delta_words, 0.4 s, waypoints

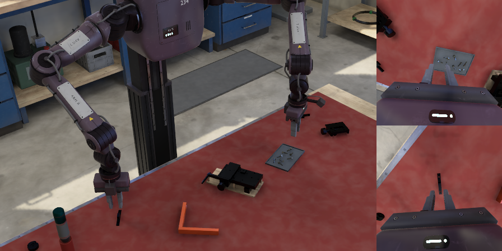R -305 1195 1322, 0 100 0, 100 0 0, 21. L 351 1164 1664, 0 100 1, -48 1 -88, 27. Base. Camera 1263, -3 56 83, 100 5 0

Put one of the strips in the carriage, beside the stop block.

R right 1 down 44 near 1 L right 0 B500500500
